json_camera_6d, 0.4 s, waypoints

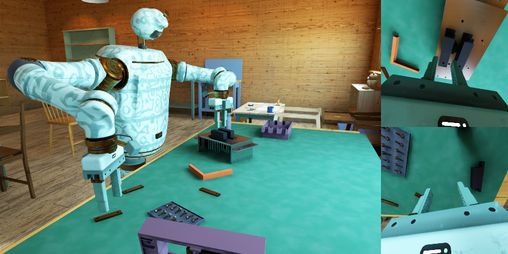R -188 168 655, 7 97 24, -18 25 -95, 60. L 136 -12 1265, 1 97 22, 77 -15 62, 31. Base. Camera 445, -1 -97 -23
{"right": {"position": [-0.188, 0.168, 0.655], "rotation": [0.980, -0.021, -0.196, -0.184, 0.251, -0.950], "gripper": 0.060}, "left": {"position": [0.136, -0.012, 1.265], "rotation": [-0.636, -0.163, 0.754, 0.772, -0.153, 0.617], "gripper": 0.031}, "base": [0.000, 0.000, 0.000]}

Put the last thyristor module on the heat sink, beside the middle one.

{"right": {"position": [-0.237, 0.214, 0.600], "rotation": [0.971, 0.027, -0.238, -0.238, 0.238, -0.942], "gripper": 0.059}, "left": {"position": [0.136, -0.012, 1.265], "rotation": [-0.635, -0.164, 0.755, 0.772, -0.153, 0.617], "gripper": 0.031}, "base": [0.000, 0.000, 0.000]}
